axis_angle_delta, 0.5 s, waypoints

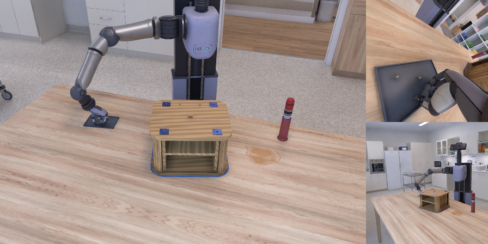R 285 -513 6, 3 -15 -99, -17 97 -15, 0, tips 15 34 90, 16 45 91, 6 38 53, -8 36 47. Base. Camera 1640 -278 912, -82 10 -56, 11 99 1

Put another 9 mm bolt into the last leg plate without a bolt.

position: 0.0 0.0 0.8; thumb: 0.0 0.2 -0.1; index: 0.0 -0.2 -0.1; middle: 0.0 -0.1 0.2; ring: 0.0 -0.1 0.2
base: 0.0 0.0 0.0
